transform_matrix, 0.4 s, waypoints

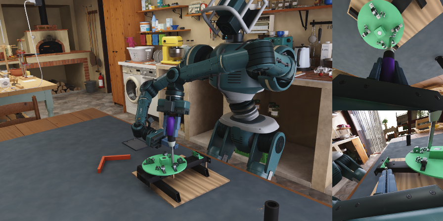R 364 -71 94, -26 95 -19, 96 26 0, 2. L 495 64 224, 32 14 -94, -40 92 0, 29. Base. Camera 1094 800 584, -60 -75 -28, -77 63 -5
right matrix: -0.049 0.965 -0.259 0.364 0.183 0.264 0.947 -0.071 0.982 -0.001 -0.190 0.094; gripper: 0.002
left matrix: -0.861 -0.398 0.317 0.495 -0.373 0.917 0.139 0.064 -0.347 0.002 -0.938 0.224; gripper: 0.029
base: 0.000 0.000 0.000

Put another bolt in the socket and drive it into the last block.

right gripper: 0.000
left matrix: -0.861 -0.398 0.317 0.494 -0.373 0.918 0.139 0.064 -0.346 0.001 -0.938 0.223; gripper: 0.000
